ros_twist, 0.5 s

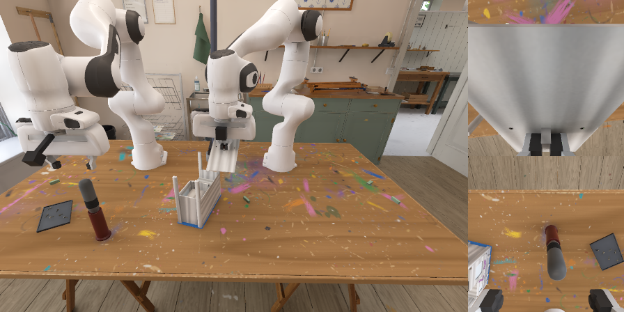R 607 -316 303, 0 0 -100, 0 -100 0, 80. L 443 76 290, -5 1 -100, 15 99 1, 7. Camera 1107 108 591, -89 0 -45, -1 100 1

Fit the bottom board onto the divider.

right_twist: {linear: {x: 0.000, y: 0.000, z: 0.000}, angular: {x: 0.00, y: 0.00, z: 0.00}}
right_gripper: {position: 0.080}
left_twist: {linear: {x: -0.032, y: -0.166, z: 0.016}, angular: {x: 0.01, y: 0.07, z: -0.22}}
left_gripper: {position: 0.000}
